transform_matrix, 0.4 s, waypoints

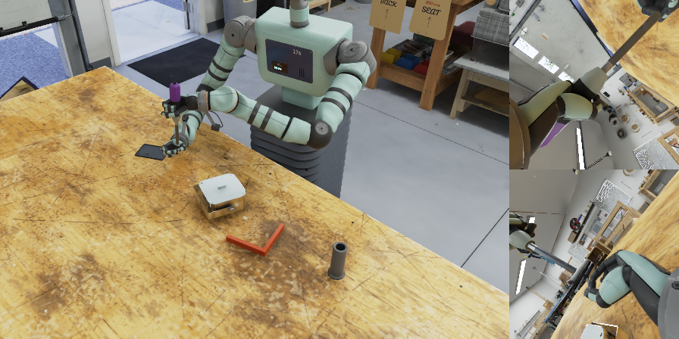R 544 -151 149, 36 89 26, 93 -37 0, 0, tips 15 33 90, 16 43 91, 5 37 59. L 600 -147 326, 96 -29 -8, 28 96 -6, 0, tips 30 -54 86, 16 -30 60, 5 -28 59. Base. Camera 1424 748 1026, -65 -45 -61, -56 83 0
right matrix: -0.101 0.928 0.360 0.544 -0.244 -0.374 0.895 -0.151 0.964 0.003 0.264 0.149; gripper: 0.000; thumb: 0.015 0.033 0.090; index: 0.016 0.043 0.091; middle: 0.005 0.037 0.059
left matrix: -0.091 0.282 0.955 0.600 -0.030 0.958 -0.286 -0.147 -0.995 -0.055 -0.078 0.326; gripper: 0.000; thumb: 0.030 -0.054 0.086; index: 0.016 -0.030 0.060; middle: 0.005 -0.028 0.059
base: 0.000 0.000 0.000

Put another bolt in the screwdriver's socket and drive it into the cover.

right matrix: -0.101 0.928 0.360 0.543 -0.245 -0.374 0.895 -0.151 0.964 0.003 0.266 0.148; thumb: 0.015 0.034 0.089; index: 0.016 0.042 0.092; middle: 0.005 0.037 0.060
left matrix: -0.095 0.288 0.953 0.601 -0.033 0.956 -0.293 -0.147 -0.995 -0.059 -0.081 0.314; thumb: 0.029 -0.064 0.080; index: 0.018 -0.039 0.044; middle: 0.005 -0.037 0.048
